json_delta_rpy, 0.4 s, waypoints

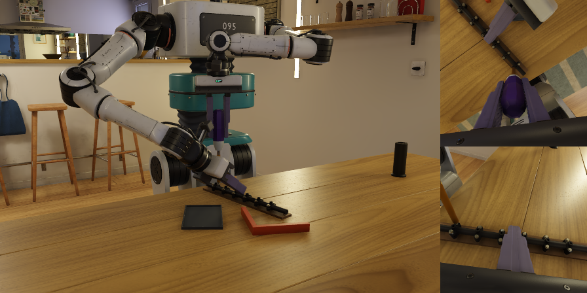R 371 -104 38, -13 79 -60, 99 17 0, 0. L 261 -108 175, 0 0 -100, -42 -91 0, 31. Base. Camera 1261 -707 379, -84 51 -20, 52 86 0

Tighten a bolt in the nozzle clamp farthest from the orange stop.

{"right": {"position": {"x": -1.6, "y": -1.3, "z": -6.8}, "rotation": {"roll": -0.9, "pitch": 0.1, "yaw": 0.1}}, "left": {"position": {"x": 0.0, "y": -0.2, "z": -5.0}, "grip": 0.00}}
